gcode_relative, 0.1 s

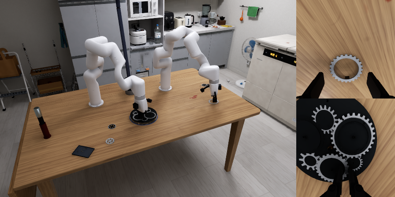R 452 -59 59, 0 0 -100, 92 40 0, 14. L 448 590 42, 6 12 -99, -87 49 0, 89. Camera 1560 -420 902, -80 30 -52, 37 93 -3

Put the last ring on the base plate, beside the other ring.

T1 G91 G1 X-0.6 Y-0.2 Z6.6
